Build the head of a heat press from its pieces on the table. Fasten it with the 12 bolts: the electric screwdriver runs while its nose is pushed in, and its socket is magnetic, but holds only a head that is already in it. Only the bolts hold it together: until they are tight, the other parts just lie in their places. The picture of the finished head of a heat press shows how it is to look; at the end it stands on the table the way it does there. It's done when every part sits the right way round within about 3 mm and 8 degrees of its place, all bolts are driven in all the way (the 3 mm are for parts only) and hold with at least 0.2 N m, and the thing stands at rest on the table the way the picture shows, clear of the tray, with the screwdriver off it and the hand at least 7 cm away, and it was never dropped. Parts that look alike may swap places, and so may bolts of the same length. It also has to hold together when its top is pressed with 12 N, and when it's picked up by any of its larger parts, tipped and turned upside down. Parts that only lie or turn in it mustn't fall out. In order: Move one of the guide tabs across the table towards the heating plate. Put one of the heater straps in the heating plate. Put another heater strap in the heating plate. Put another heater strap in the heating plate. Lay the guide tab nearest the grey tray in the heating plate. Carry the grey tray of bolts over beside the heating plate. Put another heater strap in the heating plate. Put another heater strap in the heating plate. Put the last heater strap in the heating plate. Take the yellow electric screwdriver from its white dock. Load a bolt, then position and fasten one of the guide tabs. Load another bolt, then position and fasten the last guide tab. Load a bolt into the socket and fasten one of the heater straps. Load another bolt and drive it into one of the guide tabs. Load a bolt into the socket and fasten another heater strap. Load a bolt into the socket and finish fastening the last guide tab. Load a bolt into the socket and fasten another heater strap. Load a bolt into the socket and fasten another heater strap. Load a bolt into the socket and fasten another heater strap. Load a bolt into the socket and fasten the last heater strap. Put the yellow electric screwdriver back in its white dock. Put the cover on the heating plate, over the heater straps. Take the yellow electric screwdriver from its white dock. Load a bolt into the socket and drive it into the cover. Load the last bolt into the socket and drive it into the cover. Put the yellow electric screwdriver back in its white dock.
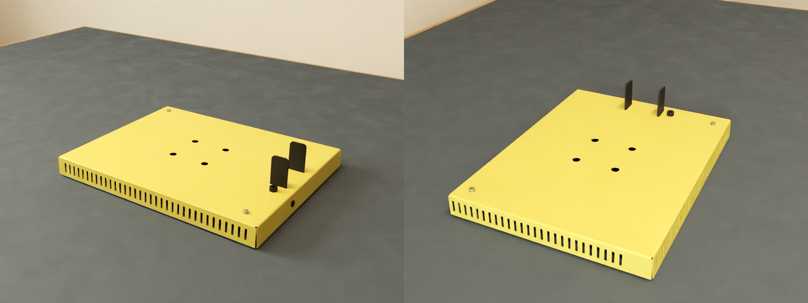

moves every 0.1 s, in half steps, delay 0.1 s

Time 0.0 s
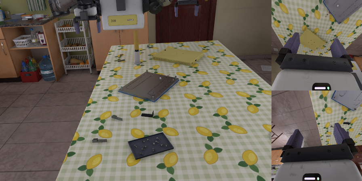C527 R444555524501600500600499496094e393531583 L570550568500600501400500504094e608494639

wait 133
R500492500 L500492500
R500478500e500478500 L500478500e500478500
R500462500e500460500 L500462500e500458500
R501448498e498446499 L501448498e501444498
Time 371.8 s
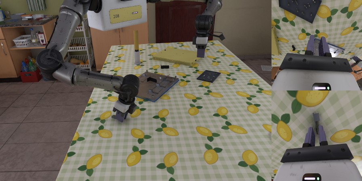C527 R480636456470594517548499588015e416571460 L588601545499600500467500406018e620532617

R500500500500500500485
hold
hold
hold
hold
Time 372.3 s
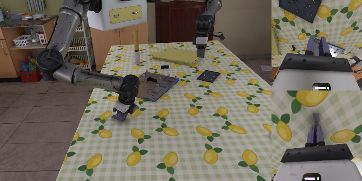C527 R480636456470594517548499588002e416571460 L588601545499600500467500406018e620532617

hold
hold
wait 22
R500496500 L495498497497502501500
R500488500 L489498491
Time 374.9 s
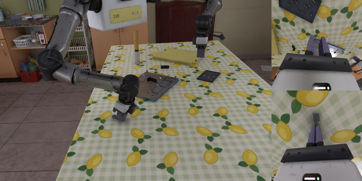C527 R480636456470594517548499588001e416571460 L588601545499600500467500406018e620532617

R500478500 L474498482494506499503
R501466498501500498500e495480492 L458494470489512498500
R506458501504500493500 L439490458485518498500
R516456508510500487500 L424486444480522498500
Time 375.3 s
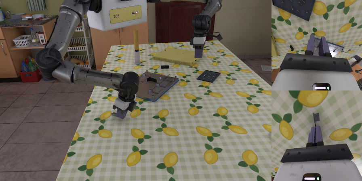C527 R480633456471594517548499588001e415569459 L584600543500600497464497407018e620533613

R530458516519500476500 L413484436479524496500
R546456525526500464500 L409482433477526495500e491514410
R560450532531500453500 L407482434476526493500
R572442539534502444500 L405482433475526492500
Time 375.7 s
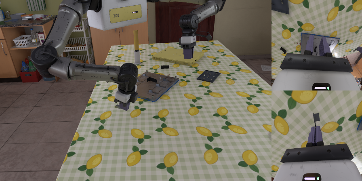C527 R485624458483595526546485587001e413567458 L568597531500599483450485415021e619536597

R578436540537502436500 L403482432476526490500e468518394
R579434543536502433500 L403484432477524491500
R578432540534504432500 L405484433477524488500
R577434539531506433500 L409486433477524488500e448514396
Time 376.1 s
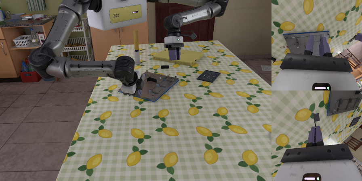C527 R502610467526582551530443577001e410569461 L546593515502593464432475431021e613540575

R567440536526508438500 L409484433478524487500
R554450530521506450500e501534526 L410484436478522487500
R539462521514506462500 L415490439479520488500
R525476513508504475500 L430502446483516490500e442506434
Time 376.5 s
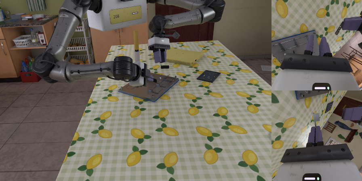C527 R515598475558553562503423563001e410577466 L527590501503586449419472448021e601542554

R514488508506502487500 L451510454486512492500
R507494504503502495500 L470516461491508495500
L487520471495504497500
L496516484498502499500
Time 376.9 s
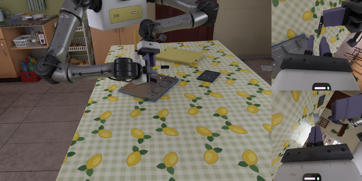C527 R519594476565543563495420560001e411579468 L515592491503581441413473459021e590544543

L501510494
L502504497
hold
hold
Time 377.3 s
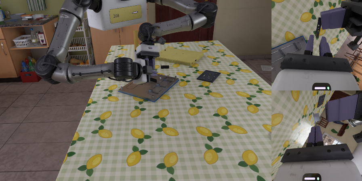C527 R519594476565543562495420560001e410579468 L515594488503580440413473460021e589545543

hold
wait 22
L501502498
L500506496
L499514490
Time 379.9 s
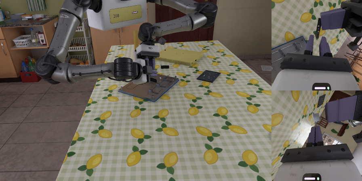C527 R519594476565543562495420560001e410579468 L515594488503580440413473460021e589545543

L498518487
L499518486
L499518486
L500514488
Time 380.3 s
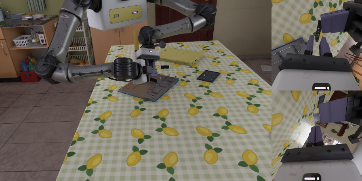C527 R519594476565543562495420560001e410579468 L515598485503580440413473459021e588547543

L500508493e496496495
hold
hold
L500500500500500500479
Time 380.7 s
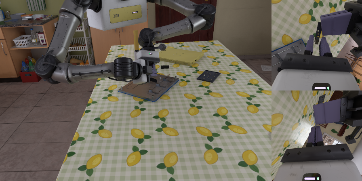C527 R519594476565543562495420560001e410579468 L515600484503580440413473459021e587547542

hold
hold
hold
hold
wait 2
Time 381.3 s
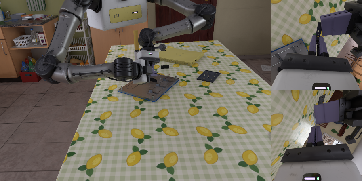C527 R519594476565543562495420560001e410579468 L515600484503580440413473459008e587547542

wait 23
R500500500500500500514
R500500500500500500511
hold
hold
hold
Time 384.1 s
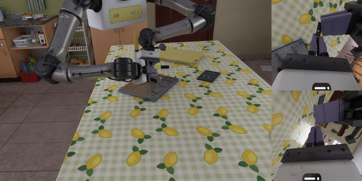C527 R519594476565543562495420560007e410579468 L515600484503580440413473459007e587547542

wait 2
R497498498
R492496493
R483490482 L503502502
R474484473 L506504506
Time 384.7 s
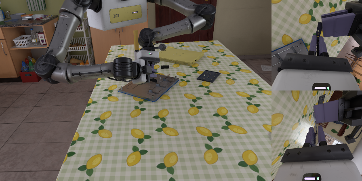C527 R518594476565543562495420560012e410579468 L515600484503580440413473460007e587547542

R469482470497498501500 L506506509
R468486471493498503500 L505506510
R471494471481496507500 L499510518506498501500
R475504471471492513500 L488514528511494505500
